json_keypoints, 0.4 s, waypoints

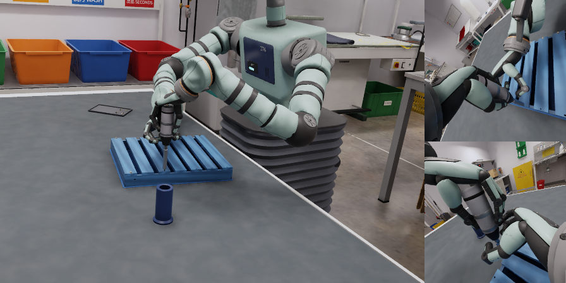R 555 256 125, -15 90 -41, 99 16 0, 28, tips 13 11 91, 13 68 92, 5 37 63. L 556 251 163, 1 -3 -100, -63 77 -3, 26, tips 11 -18 104, 20 -56 105, 5 -57 105. Base. Camera 1021 1328 567, -46 -82 -35, -88 46 9
{"right": {"points": [573.0, 147.7, 174.2, 531.5, 251.9, 125.3, 579.1, 259.8, 125.5], "thumb": [13.2, 11.3, 90.9], "index": [13.4, 67.6, 91.7], "middle": [5.1, 36.6, 62.7]}, "left": {"points": [555.0, 254.6, 283.2, 541.6, 268.8, 162.6, 570.7, 233.4, 163.9], "thumb": [11.4, -18.0, 104.2], "index": [20.0, -55.9, 105.5], "middle": [4.8, -56.9, 105.0]}, "base": [0.0, 0.0, 0.000]}

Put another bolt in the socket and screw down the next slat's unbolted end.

{"right": {"points": [573.5, 151.0, 172.8, 530.8, 255.1, 124.5, 578.5, 263.4, 124.5], "thumb": [13.3, 11.2, 90.9], "middle": [5.0, 36.6, 62.8]}, "left": {"points": [555.9, 254.8, 283.9, 545.9, 263.3, 163.6, 566.2, 239.1, 164.3], "thumb": [13.4, -42.1, 97.2], "index": [18.7, -43.0, 101.5], "middle": [5.2, -44.8, 100.0]}, "base": [0.0, 0.9, 0.000]}
